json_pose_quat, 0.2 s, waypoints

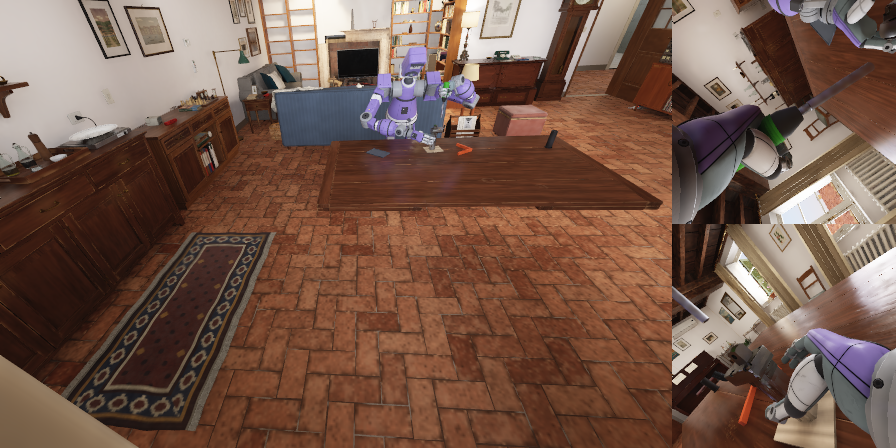R 534 130 854, -20 95 -26, 98 20 0, 69, tips 15 5 124, 21 89 125, 4 89 125, -13 90 121. L 603 172 1142, 99 -2 -12, 3 99 10, 0, tips 14 -39 123, 18 -47 124, 7 -40 76, -10 -39 73. Base. Camera 2536 -363 1571, -80 -9 -59, -7 100 -5
{"right": {"position": [0.534, 0.130, 0.854], "rotation": [0.471, -0.501, -0.616, -0.384], "gripper": 0.069, "thumb": [0.015, 0.005, 0.124], "index": [0.021, 0.089, 0.125], "middle": [0.004, 0.089, 0.125], "ring": [-0.013, 0.090, 0.121]}, "left": {"position": [0.603, 0.172, 1.142], "rotation": [0.663, 0.043, 0.746, 0.027], "gripper": 0.000, "thumb": [0.014, -0.039, 0.123], "index": [0.018, -0.047, 0.124], "middle": [0.007, -0.040, 0.076], "ring": [-0.010, -0.039, 0.073]}, "base": [0.000, 0.000, 0.000]}

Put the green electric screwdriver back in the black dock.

{"right": {"position": [0.539, 0.103, 0.861], "rotation": [0.472, -0.500, -0.616, -0.384], "gripper": 0.070, "thumb": [0.015, 0.004, 0.124], "index": [0.021, 0.090, 0.125], "middle": [0.004, 0.090, 0.125]}, "left": {"rotation": [0.659, 0.042, 0.751, 0.026], "thumb": [0.022, -0.065, 0.111], "index": [0.023, -0.023, 0.111], "middle": [0.007, -0.041, 0.071], "ring": [-0.010, -0.041, 0.066]}}
